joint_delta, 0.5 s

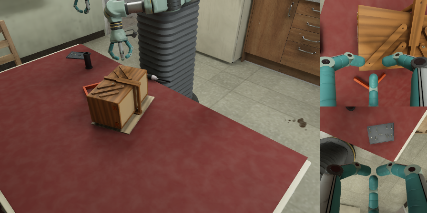R joints 107 61 -100 114 -123 111 -68, 453 -332 289, 9 -6 -99, -9 -99 5, 12, tips 0 -14 132, 12 7 132, -12 7 133. L joints 93 26 -99 71 -138 110 66, 632 240 219, 12 29 -95, 55 77 31, 37, tips 0 26 132, 23 -13 133, -23 -13 132. Torso joints 399. Base. Camera 1380 1188 835, -58 -54 -61, -67 74 -1

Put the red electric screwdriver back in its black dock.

R500500500500500500500499t500500500i500500500m500501500 L524526467566545472296504t500501500i501499500m499499500 B500500500
